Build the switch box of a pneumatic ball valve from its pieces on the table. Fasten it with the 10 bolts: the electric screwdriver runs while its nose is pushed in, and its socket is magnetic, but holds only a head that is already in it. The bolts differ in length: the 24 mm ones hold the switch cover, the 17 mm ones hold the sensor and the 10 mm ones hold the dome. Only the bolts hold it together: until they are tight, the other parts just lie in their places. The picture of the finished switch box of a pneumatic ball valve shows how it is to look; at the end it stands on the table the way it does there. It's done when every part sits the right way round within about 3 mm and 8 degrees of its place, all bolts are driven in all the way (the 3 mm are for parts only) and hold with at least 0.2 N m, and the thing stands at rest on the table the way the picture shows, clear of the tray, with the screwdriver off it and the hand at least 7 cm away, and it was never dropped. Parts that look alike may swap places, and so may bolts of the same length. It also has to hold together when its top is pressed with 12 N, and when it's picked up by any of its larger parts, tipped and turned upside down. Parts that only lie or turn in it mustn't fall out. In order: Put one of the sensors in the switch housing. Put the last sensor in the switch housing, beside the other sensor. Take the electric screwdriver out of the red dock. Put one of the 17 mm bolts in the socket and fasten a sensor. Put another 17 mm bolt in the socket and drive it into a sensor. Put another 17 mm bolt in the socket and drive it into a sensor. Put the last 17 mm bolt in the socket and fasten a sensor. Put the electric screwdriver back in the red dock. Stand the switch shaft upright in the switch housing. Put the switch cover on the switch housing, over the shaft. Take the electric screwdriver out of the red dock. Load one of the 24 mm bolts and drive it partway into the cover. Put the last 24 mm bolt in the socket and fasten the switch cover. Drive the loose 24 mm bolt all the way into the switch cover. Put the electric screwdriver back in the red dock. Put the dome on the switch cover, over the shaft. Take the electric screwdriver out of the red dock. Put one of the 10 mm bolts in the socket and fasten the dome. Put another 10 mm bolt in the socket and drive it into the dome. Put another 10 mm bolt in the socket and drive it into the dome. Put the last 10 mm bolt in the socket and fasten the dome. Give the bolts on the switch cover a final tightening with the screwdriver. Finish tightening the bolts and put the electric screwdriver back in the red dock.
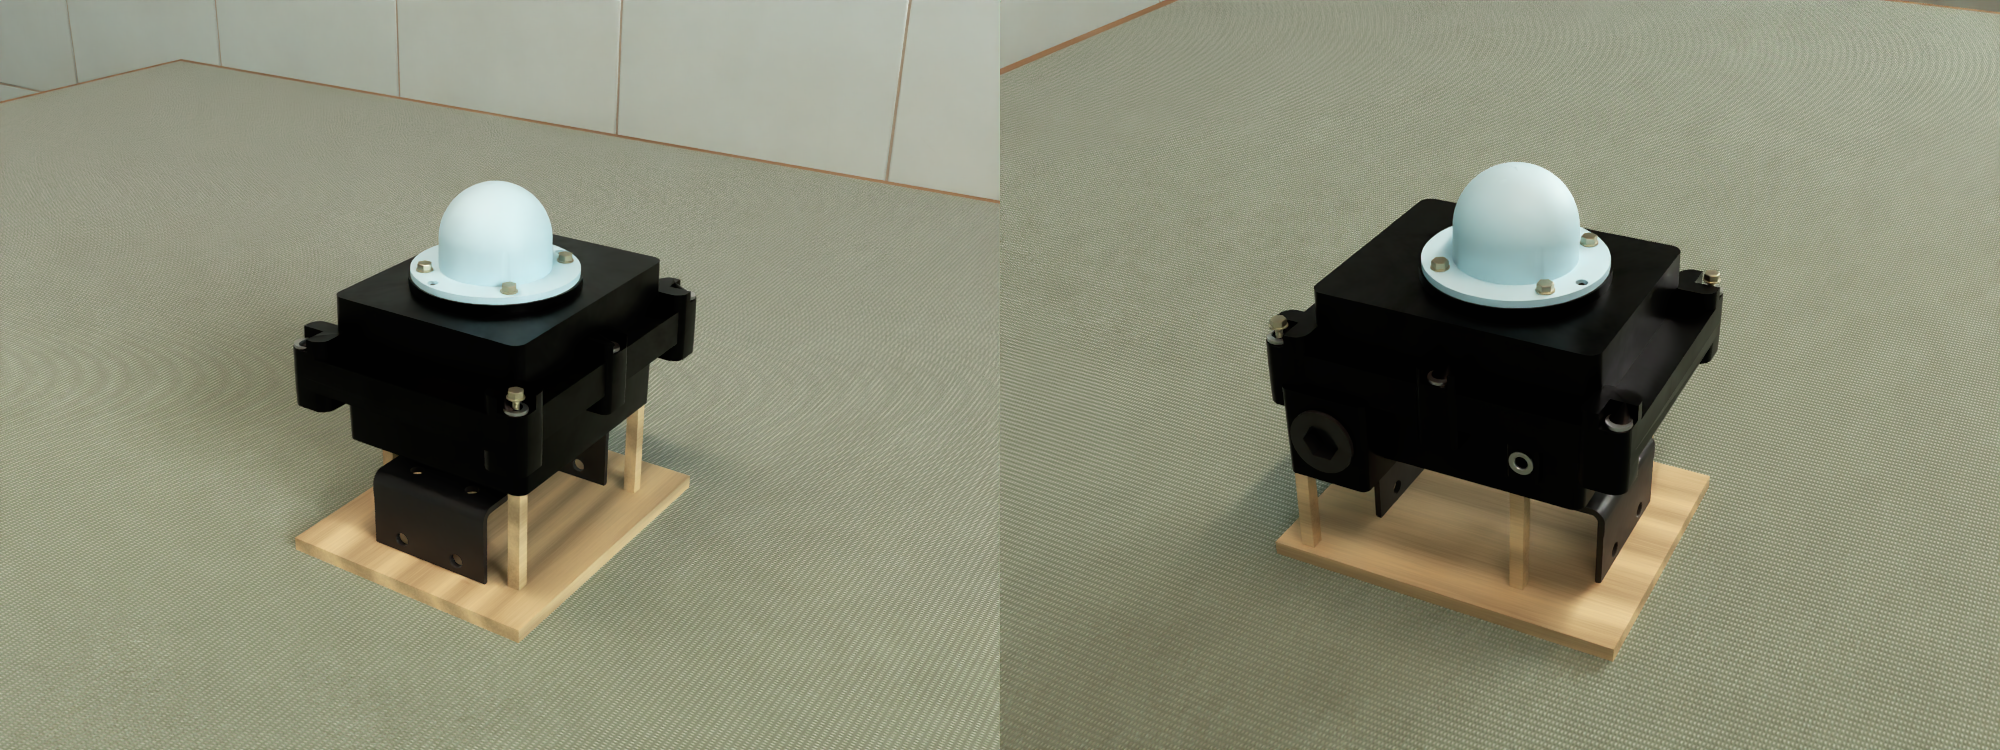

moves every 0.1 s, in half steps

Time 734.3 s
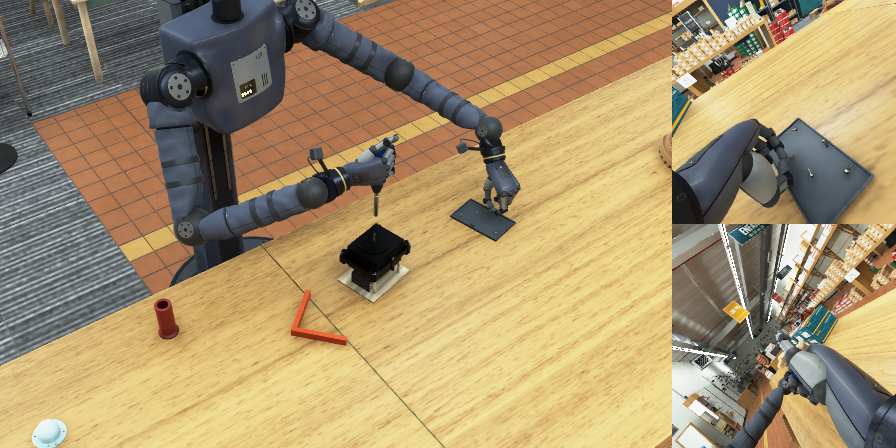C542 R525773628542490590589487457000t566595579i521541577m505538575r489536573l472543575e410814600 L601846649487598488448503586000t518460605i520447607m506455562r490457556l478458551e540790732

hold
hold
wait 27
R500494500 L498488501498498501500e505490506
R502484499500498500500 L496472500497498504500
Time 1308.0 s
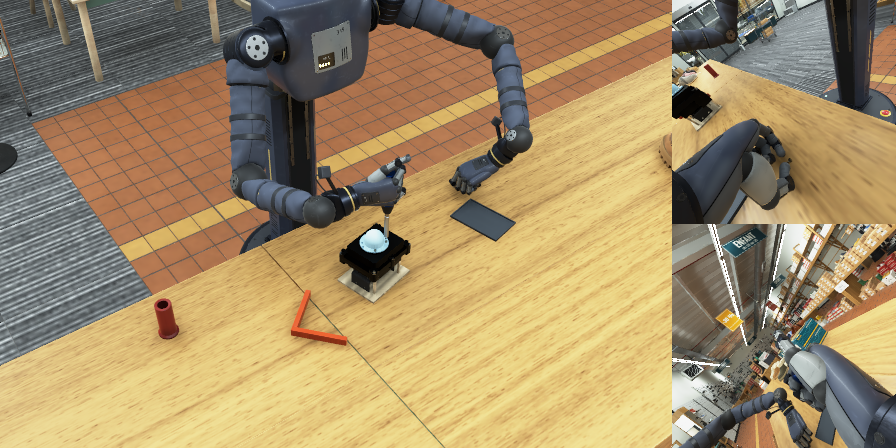C542 R532770607548489587586487451000t568594579i522537575m505529565r489528564l472540574e441808635 L587851679492598516597504523002t517465606i518440608m506457574r491460566l479461559e608772743

L499502503505508502500
L500508500504506500500e495498480
L502514499
L499514498
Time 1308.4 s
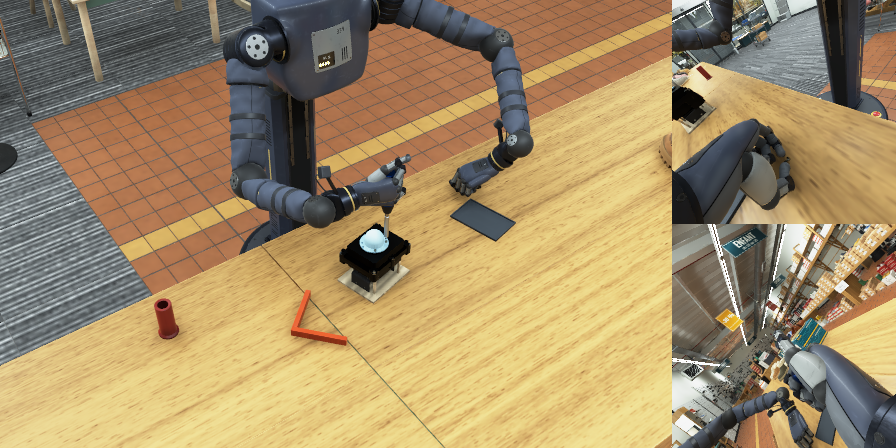C542 R532770607548489587586487451000t568594579i522537575m505529565r489528564l472540574e441808635 L587852679493598519598504519002t517465606i518440608m506457574r491460566l479461559e607772740

hold
Lt500501501
Lt500498501i501503500
Lt500499500i500502499
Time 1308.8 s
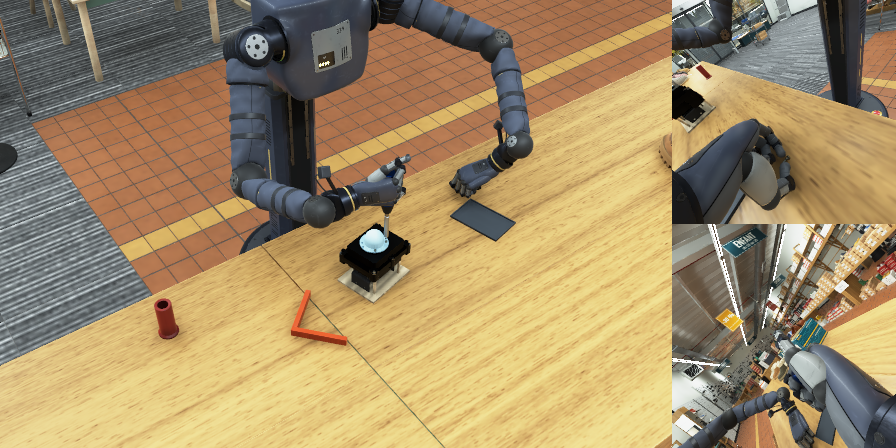C542 R532770607548489587586487451000t568594579i522537575m505529565r489528564l472540574e441808635 L587852678493598519598503519000t518465606i519442608m506457574r491460566l479461559e607772740

Lt500498499i501503499m500500497r500500497l500500497
Lt500498499i500502499
L499504503m500500497
Lm500500497r500500497l500500498
Lt500499501i500501500m500500497l500500498
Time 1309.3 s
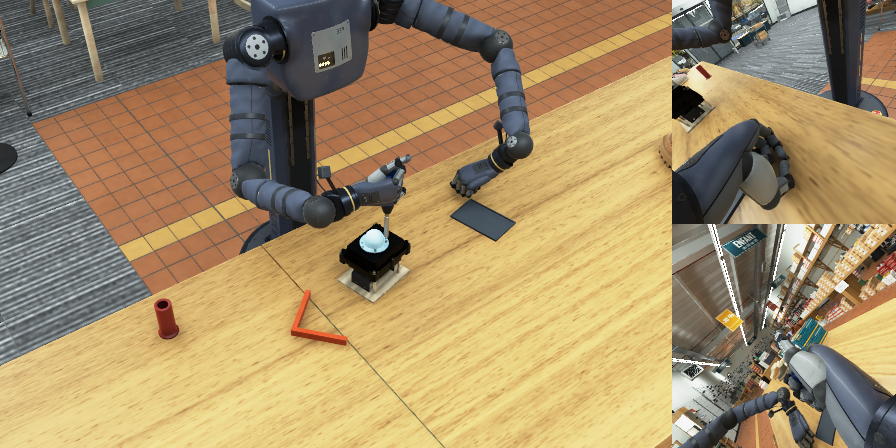C542 R532770607548489587586487451000t568594579i522537575m505529565r489528564l472540574e441808635 L587853678493598519598504519000t518463604i519444607m506456570r491460562l479460556e607772740

Lm500500497
Lt500499501m500500497r499499498l500499498
Lt500498500i500501500
hold
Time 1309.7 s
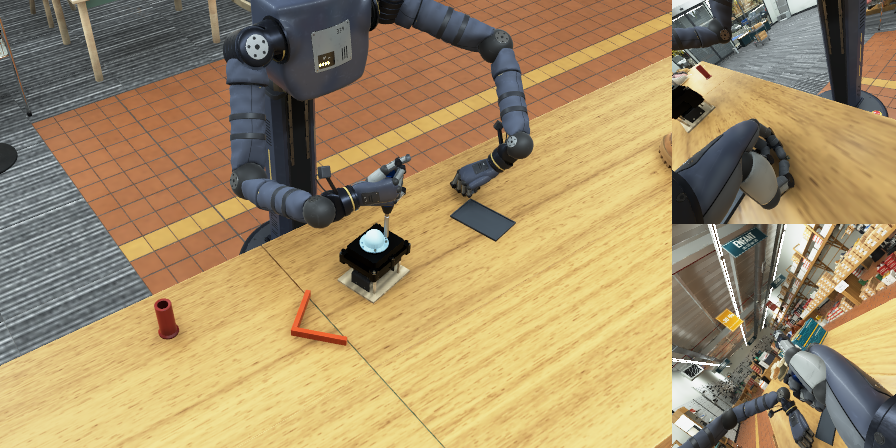C542 R532770607548489587586487451000t568594579i522537575m505529565r489528564l472540574e441808635 L587853678493598519598504519000t518462605i519445607m507456566r490459560l479460554e607772740

Lr500499499
Li500501500
hold
Lm500499500
